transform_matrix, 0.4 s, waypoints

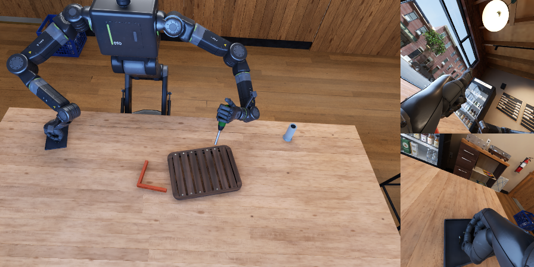R 436 -324 760, 20 -7 -98, -32 -95 0, 0, tips 18 41 105, 19 54 106, 7 44 64, -10 41 57, -21 40 52. L 379 420 1004, -16 -96 21, -86 3 -51, 0, tips 65 -95 79, 22 -33 66, 5 -30 63, -11 -27 58, -27 -39 73. Base. Camera 1212 330 1881, -61 3 -79, -2 100 6
right matrix: 0.927 -0.318 0.201 0.436 -0.310 -0.948 -0.070 -0.324 0.213 0.003 -0.977 0.760; gripper: 0.000; thumb: 0.018 0.041 0.105; index: 0.019 0.054 0.106; middle: 0.007 0.044 0.064; ring: -0.010 0.041 0.057; little: -0.021 0.040 0.052
left matrix: -0.488 -0.858 -0.163 0.379 0.263 0.034 -0.964 0.420 0.832 -0.513 0.209 1.004; gripper: 0.000; thumb: 0.065 -0.095 0.079; index: 0.022 -0.033 0.066; middle: 0.005 -0.030 0.063; ring: -0.011 -0.027 0.058; little: -0.027 -0.039 0.073
base: 0.000 0.000 0.000

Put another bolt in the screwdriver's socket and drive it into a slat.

right matrix: 0.927 -0.315 0.203 0.436 -0.309 -0.949 -0.065 -0.324 0.213 -0.002 -0.977 0.775; thumb: 0.018 0.046 0.103; index: 0.019 0.049 0.105; middle: 0.007 0.045 0.063; little: -0.021 0.041 0.052
left matrix: -0.492 -0.855 -0.164 0.378 0.259 0.036 -0.965 0.420 0.831 -0.517 0.204 1.004; thumb: 0.064 -0.095 0.079; index: 0.022 -0.036 0.062; middle: 0.005 -0.035 0.059; ring: -0.011 -0.030 0.054; little: -0.028 -0.039 0.070
